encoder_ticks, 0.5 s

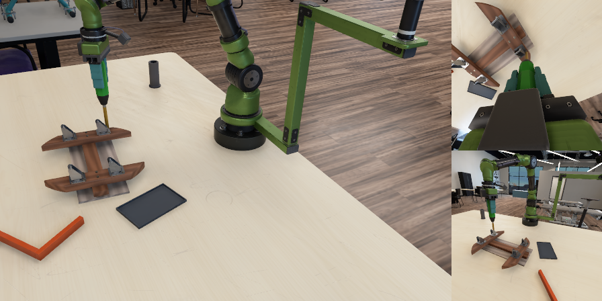R joints -1 19 -29 94 -14 83 -24, 384 -156 200, 0 1 -100, -50 -87 0, 33. Camera 602 977 674, -42 -74 -54, -88 47 3
2033,2262,1714,3122,1892,2988,1773,33

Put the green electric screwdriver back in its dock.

2059,2276,1717,3100,1901,3020,1734,0
